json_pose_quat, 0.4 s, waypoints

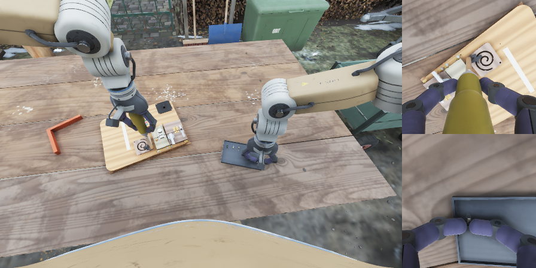R 347 -207 2, -4 -11 -99, 30 95 -12, 2, tips 0 -11 128, 0 8 128. L 392 182 155, -1 1 -100, 19 98 1, 22, tips 0 19 145, 0 -20 146. Base. Head 0 57. Camera 93 0 585, 54 0 -84, 0 -100 0
{"right": {"position": [0.347, -0.207, 0.002], "rotation": [0.009, -0.151, -0.987, 0.059], "gripper": 0.002, "thumb": [0.000, -0.011, 0.128], "index": [0.000, 0.008, 0.128]}, "left": {"position": [0.392, 0.182, 0.155], "rotation": [0.005, -0.096, -0.995, -0.003], "gripper": 0.022, "thumb": [0.000, 0.019, 0.145], "index": [0.000, -0.020, 0.146]}, "base": [0.000, 0.000, 0.000], "head": [-0.001, 0.994]}

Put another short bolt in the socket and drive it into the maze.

{"right": {"position": [0.347, -0.207, -0.001], "gripper": 0.000, "thumb": [0.000, -0.009, 0.128], "index": [0.000, 0.005, 0.128]}, "left": {"position": [0.392, 0.182, 0.154], "rotation": [0.004, -0.096, -0.995, -0.003], "gripper": 0.007, "thumb": [0.000, -0.011, 0.129], "index": [0.000, 0.023, 0.120]}}
